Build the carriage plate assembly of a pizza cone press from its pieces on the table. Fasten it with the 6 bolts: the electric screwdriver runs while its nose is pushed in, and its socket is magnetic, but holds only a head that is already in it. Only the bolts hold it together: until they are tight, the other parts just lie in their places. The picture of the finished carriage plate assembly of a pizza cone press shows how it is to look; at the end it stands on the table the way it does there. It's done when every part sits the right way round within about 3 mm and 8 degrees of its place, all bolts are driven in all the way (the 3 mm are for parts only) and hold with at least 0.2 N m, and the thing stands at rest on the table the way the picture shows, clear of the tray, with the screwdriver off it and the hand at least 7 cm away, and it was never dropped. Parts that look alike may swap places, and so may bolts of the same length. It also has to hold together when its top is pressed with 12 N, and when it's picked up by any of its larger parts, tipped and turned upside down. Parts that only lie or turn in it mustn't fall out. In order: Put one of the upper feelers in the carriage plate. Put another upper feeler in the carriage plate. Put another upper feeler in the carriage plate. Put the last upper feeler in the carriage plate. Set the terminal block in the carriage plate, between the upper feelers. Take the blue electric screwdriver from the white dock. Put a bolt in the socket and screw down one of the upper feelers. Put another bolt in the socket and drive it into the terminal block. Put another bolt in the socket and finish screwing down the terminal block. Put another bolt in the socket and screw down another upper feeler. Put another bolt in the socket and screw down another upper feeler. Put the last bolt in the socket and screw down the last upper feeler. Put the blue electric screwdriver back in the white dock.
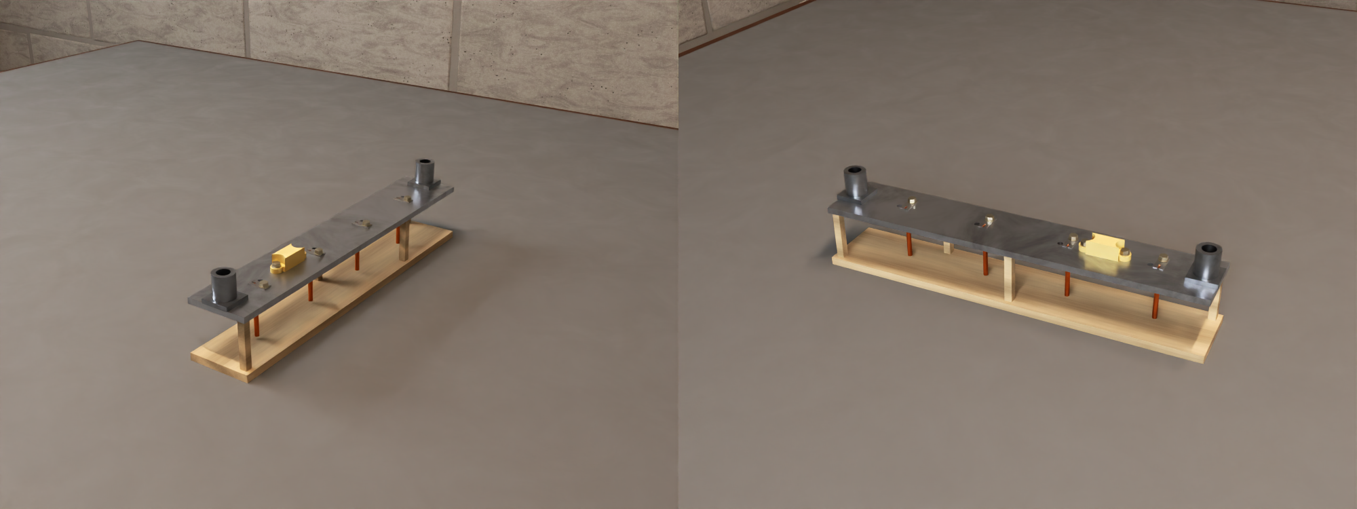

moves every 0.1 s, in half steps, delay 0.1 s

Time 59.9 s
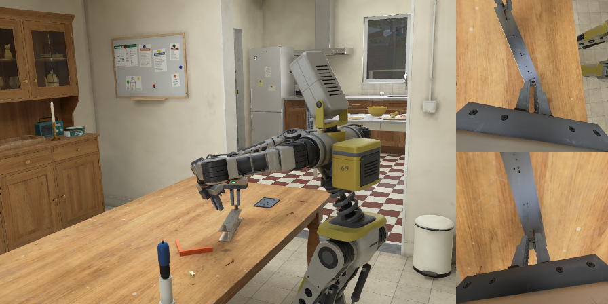C511 R505658738499600501402499522015e574584743 L488645684532590530568501427010e487583599

R500516500
R500500500
hold
hold
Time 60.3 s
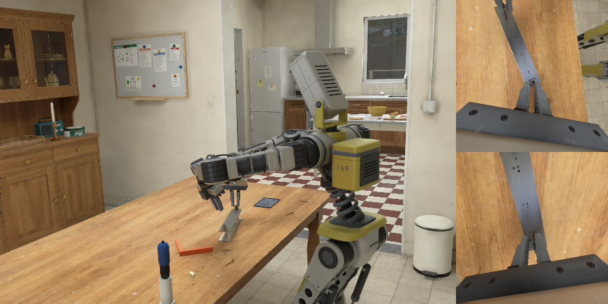C511 R505658738499600501402499522015e574585743 L487645684532590530568500427010e487583599

hold
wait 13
R500502500
R499502502
R500500500
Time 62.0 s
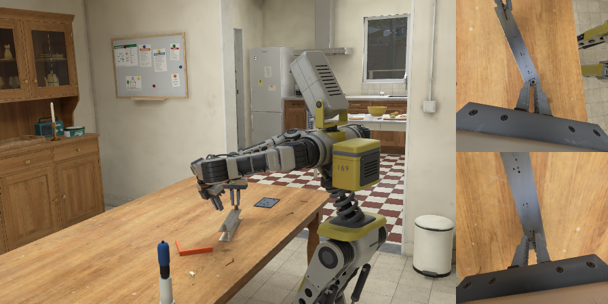C511 R505658738499600501402499522015e575584743 L488645684532590530568501427010e487583599

R501500498
hold
R502500501
R499500502
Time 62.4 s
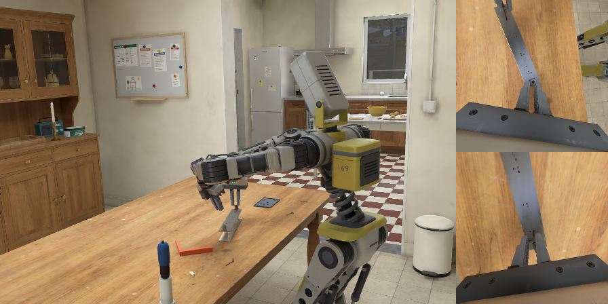C511 R505658738499600501402499522015e575584743 L488645684532590530568501427010e487583599

R498500499
hold
R502500501
hold
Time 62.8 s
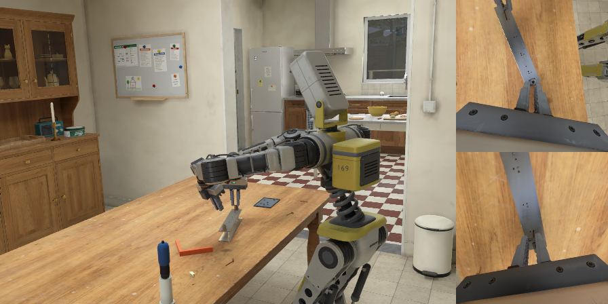C511 R505658738499600501402499522015e574584743 L488645684532590530568501427010e487583599

R498500503
hold
R500502500
hold
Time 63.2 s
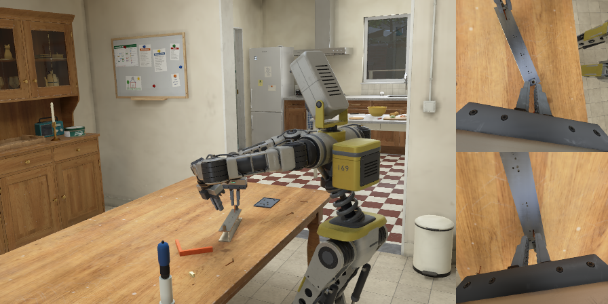C511 R505658739499600501402499522015e574585743 L488645684532590530568501427010e487583599

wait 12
R500502500
hold
R500504500
R501508498
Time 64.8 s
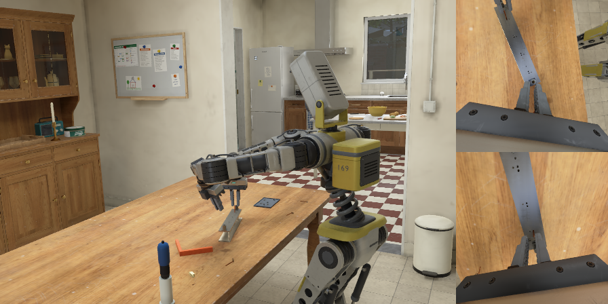C511 R505659739499600501402499522015e574585743 L488645684532590530568501427010e487583599

R499510497
R499512497
R501512498
R500510500
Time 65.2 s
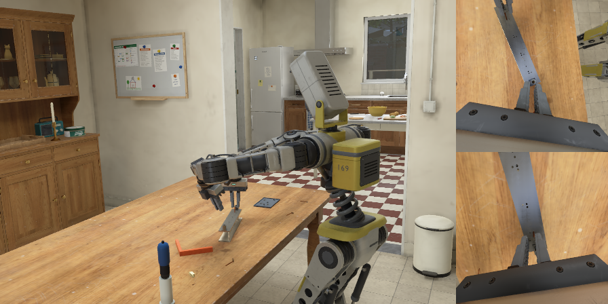C511 R505661738499600501402499522015e574586742 L488645684532590530568501427010e487583599

R500510500
R500510500
R502510501
R500512500
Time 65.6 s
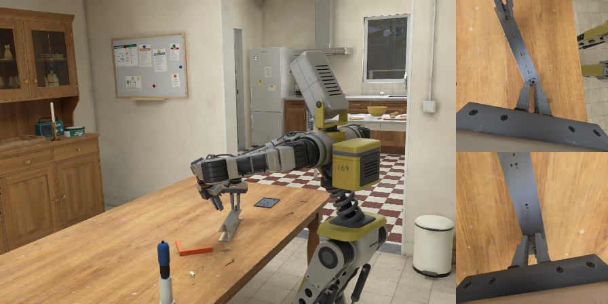C511 R505663738499600501402499522015e574587742 L488645684532590530568501427010e487583599

R500512500
R500510500
R500510500
R500510500
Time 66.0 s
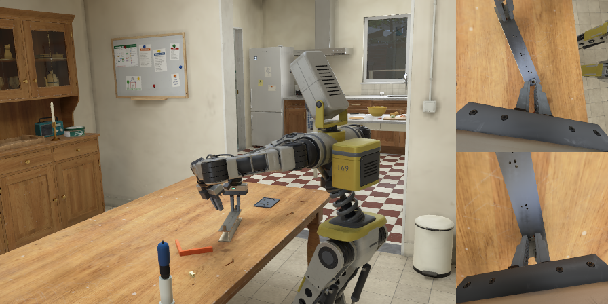C511 R505665738499600501402499522015e574589741 L488645684532590530568501427010e487583599

R500510500
hold
R500504500
hold
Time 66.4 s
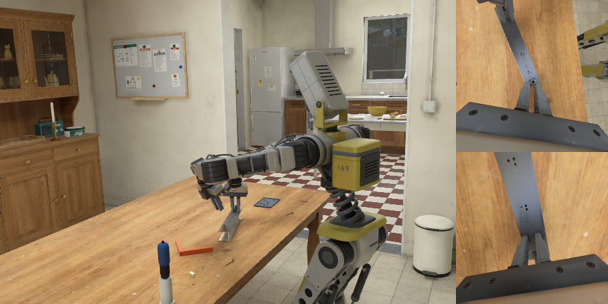C511 R505667738499600501402499522015e574590740 L488645684532590530568501427010e487583599

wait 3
R500504500500500500514
R500504500500500500506
hold
R500502500
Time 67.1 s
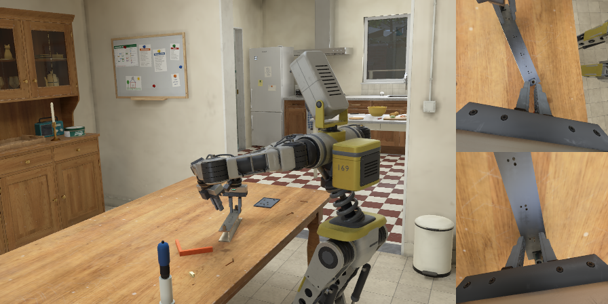C511 R505667738499600501402499522028e573590740 L488645684532590530568501427010e487583599

R500498500
R500484500
R499470502
R499468502
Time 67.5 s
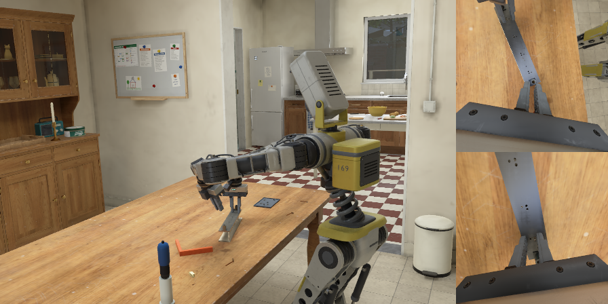C511 R505666738499600501402499522021e574589741 L488645684532590530568500427010e487583599

R501474503
R502486501
R500494500
hold
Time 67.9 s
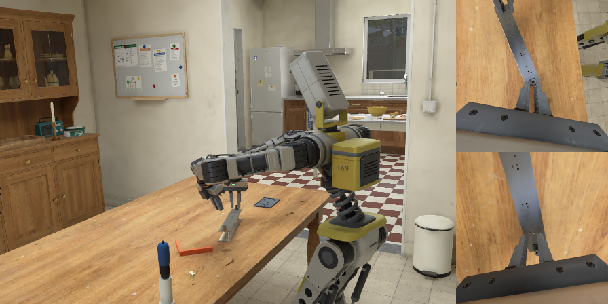C511 R505661739499600501402499522021e574586743 L488645684532590530568501427010e487583599

hold
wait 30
R500500500500500500503
R505494503
R513488506500504500494
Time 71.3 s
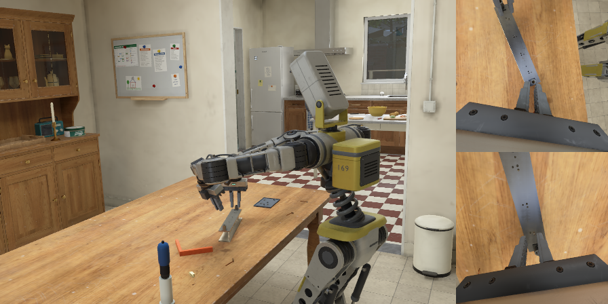C511 R505660738499600501402499522024e574586743 L488645684532590530568501427010e487583599

R531476511500510500500
R551466517500514500500
R569462523500518500500
R584466526498522499500
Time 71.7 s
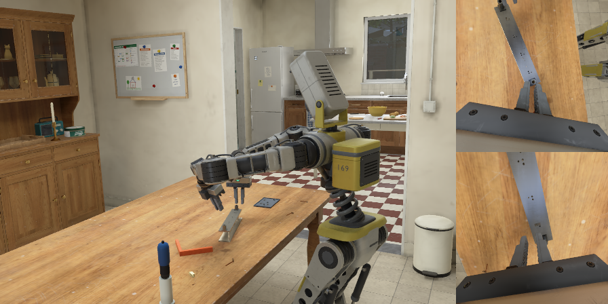C511 R511656741499600501404499528018e580580751 L488645684532590530568501427010e487583599

R594476528498526499500
R600486529500526500500
R602492530500526500500e584468550
R603498529498528499500
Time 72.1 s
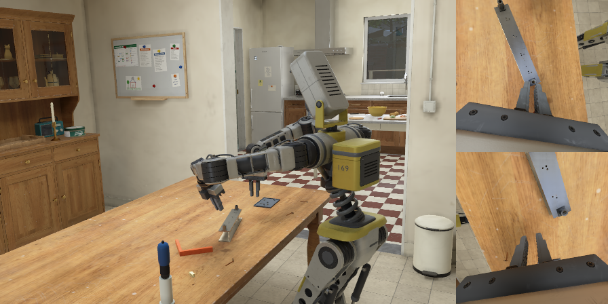C511 R528650745499600501409498542018e597572765 L488645684532590530568501427010e487583599

R599506528498528499500
R595516530499526497500
R590530530499524497500
R582542527498524499500
